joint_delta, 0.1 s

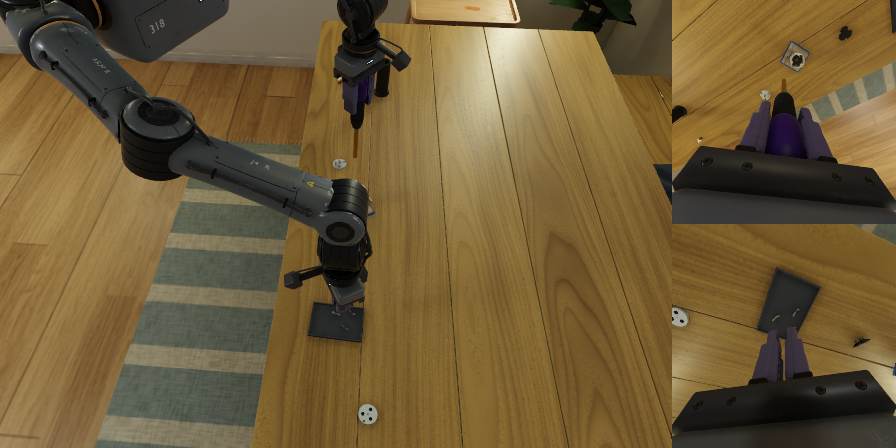R joints 83 15 -106 42 -73 8 59, 634 -221 101, 0 0 -100, -86 51 0, 10. L joints 122 21 -119 108 -65 24 -15, 456 93 304, 0 0 -100, -17 -98 0, 34. Torso joints 753. Base. Camera 851 -545 918, -33 47 -81, 82 58 0

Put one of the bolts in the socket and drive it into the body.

R480492520479500481576500 L501500500500500501500466 B500500500
